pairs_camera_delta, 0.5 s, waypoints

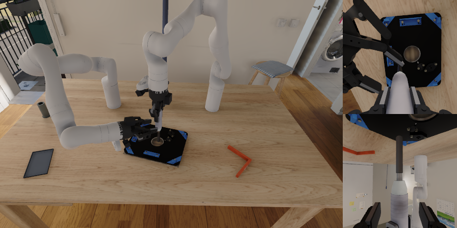R -94 53 831, 83 -11 55, -51 -57 65, 56. L -57 5 819, -4 76 64, 34 -60 73, 30. Camera 783, 4 -77 -64

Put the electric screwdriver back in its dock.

R: position x=+6 y=-1 z=+3 rotation rx=+0.0 ry=+0.4 rz=+0.3 | L: position x=+0 y=-1 z=+0 grip=-29
